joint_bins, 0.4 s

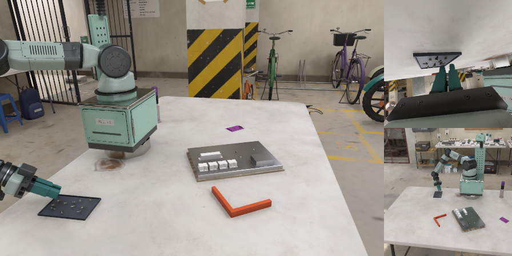R joints 139 78 35 93 -6 62 -139, -38 -386 800, 71 40 -58, -49 87 0, 10. Camera 550 -932 1271, -25 89 -37, 97 26 -2

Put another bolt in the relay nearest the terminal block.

126 135 126 122 126 126 126 28
